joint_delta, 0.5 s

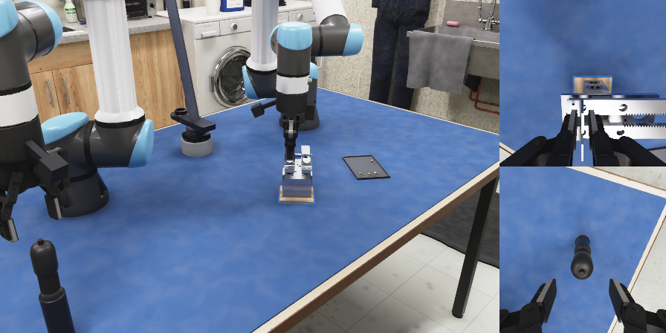R joints -41 -1 106 105 90 -56, 500 -631 249, 0 0 -100, 26 -97 0, 62. L joints 36 14 105 120 89 79, 420 -11 143, 0 -1 -100, -68 73 0, 13. Camera 1119 -760 592, -68 59 -44, 66 75 -1

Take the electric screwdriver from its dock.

R500504514517500500500 L499493492484500499501
